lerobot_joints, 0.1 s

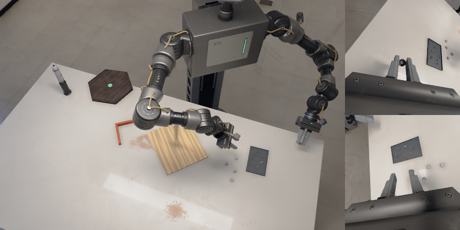R joints 90 35 -108 118 -37 -10 -69, 477 -68 153, 14 58 -80, 83 -50 -22, 32. L joints 18 55 -33 110 -38 -17 -101, 527 279 70, 58 -52 -63, -47 -84 26, 18. Torso joints 733. Base. Camera 1056 -507 1402, -54 13 -83, 27 96 -3
{"right_j1.pos": 89.8, "right_j2.pos": 35.1, "right_j3.pos": -107.5, "right_j4.pos": 117.9, "right_j5.pos": -37.4, "right_j6.pos": -9.7, "right_j7.pos": -69.0, "right_grip.pos": 29, "left_j1.pos": 18.2, "left_j2.pos": 54.8, "left_j3.pos": -32.9, "left_j4.pos": 110.2, "left_j5.pos": -38.3, "left_j6.pos": -17.2, "left_j7.pos": -101.2, "left_grip.pos": 16, "t1.pos": 733.3, "forward.pos": 0.0, "left.pos": 0.0, "turn_left.pos": 0.0}

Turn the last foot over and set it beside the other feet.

{"right_j1.pos": 85.2, "right_j2.pos": 42.3, "right_j3.pos": -104.0, "right_j4.pos": 123.1, "right_j5.pos": -24.6, "right_j6.pos": -9.9, "right_j7.pos": -76.8, "right_grip.pos": 29, "left_j1.pos": 14.3, "left_j2.pos": 51.9, "left_j3.pos": -30.0, "left_j4.pos": 112.0, "left_j5.pos": -34.7, "left_j6.pos": -14.0, "left_j7.pos": -89.4, "left_grip.pos": 13, "t1.pos": 733.6, "forward.pos": 0.0, "left.pos": 0.0, "turn_left.pos": 0.0}
